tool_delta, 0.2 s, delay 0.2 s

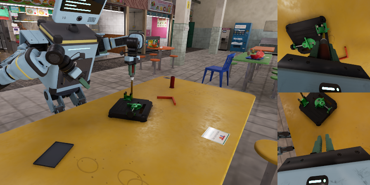R -258 277 824, 45 80 40, 66 0 -75, 14. L -40 296 1183, -1 100 1, 62 0 78, 30. Base. Camera 529, 1 35 94, 100 -3 0

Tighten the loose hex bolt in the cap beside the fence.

R500500500500500500500 L498494481500500500471 B500500500
